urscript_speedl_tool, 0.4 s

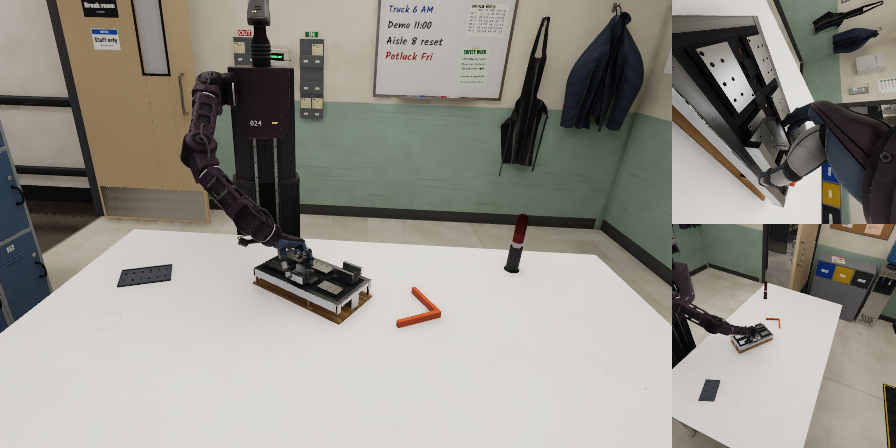R -88 576 985, 42 85 -31, 60 0 80, 69, tips 13 -2 104, 20 80 106, 5 80 105, -9 34 55, -18 33 50. Base. Camera 671, 1 41 91, 100 -2 0

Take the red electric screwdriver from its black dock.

speedl(in_tool([-0.031, 0.000, -0.048, 0.00, 0.00, 0.00]), a=5)
rq_move(39)
set_thumb([0.000, 0.000, 0.000])
set_index([0.000, 0.000, 0.000])
set_middle([0.000, 0.000, 0.000])
set_ring([0.000, 0.000, 0.000])
set_little([0.000, 0.000, 0.000])
set_base([0.000, 0.000, 0.000])
